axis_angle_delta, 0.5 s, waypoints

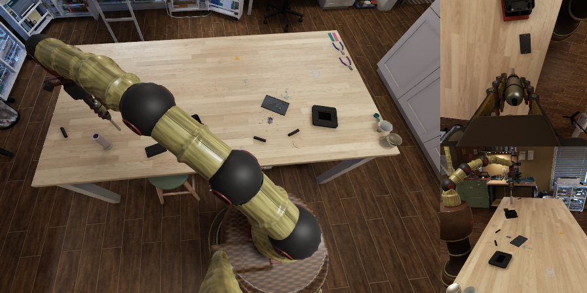R 543 625 296, -4 -4 -100, -97 -25 5, 32. Base. Camera 39 196 964, 41 -4 -91, -9 -100 1

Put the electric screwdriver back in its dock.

position: -0.5 2.2 0.2; rotation: 0.47 -0.88 0.01 2.8; gripper: 0.0
base: 0.0 0.0 0.0
